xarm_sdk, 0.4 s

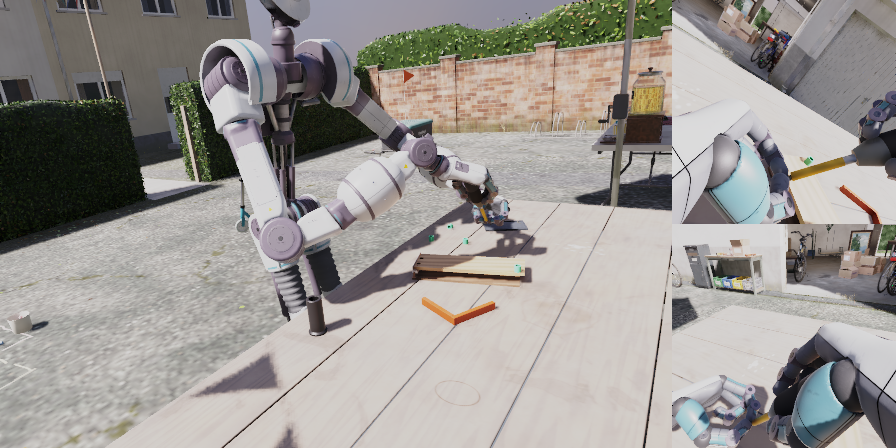R 561 185 977, -5 56 -83, 98 19 7, 25, tips 23 36 153, 34 79 153, 9 82 153. L 567 255 871, 11 -92 -37, -99 -13 2, 0, tips 24 -51 133, 28 -66 135, 9 -56 80. Base. Camera 1056 -1065 1352, -61 73 -31, 78 61 -11
right.set_servo_cartesian([561.3, 185.0, 976.9, 175.2, -33.7, 103.7])
right.set_gripper_position(176)
right.move_thumb(23.3, 35.6, 152.7)
right.move_index(33.5, 79.2, 153.3)
right.move_middle(8.6, 82.1, 152.9)
left.set_servo_cartesian([567.2, 255.1, 870.7, 177.6, -68.0, -80.6])
left.set_gripper_position(0)
left.move_thumb(24.1, -50.8, 132.8)
left.move_index(27.9, -66.0, 135.5)
left.move_middle(9.0, -55.8, 79.8)
base.move(0.0, 0.0, 0.0)

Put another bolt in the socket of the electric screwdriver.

right.set_servo_cartesian([560.4, 189.3, 971.7, 175.1, -33.6, 103.7])
right.set_gripper_position(67)
right.move_thumb(24.9, 60.8, 144.7)
right.move_index(32.3, 69.0, 150.2)
right.move_middle(8.4, 68.6, 147.2)
left.set_servo_cartesian([566.8, 253.4, 872.4, 177.8, -68.0, -80.8])
left.move_thumb(25.1, -54.4, 131.1)
left.move_index(28.0, -62.8, 133.4)
left.move_middle(9.0, -54.8, 82.4)
base.move(0.1, -0.2, 0.0)
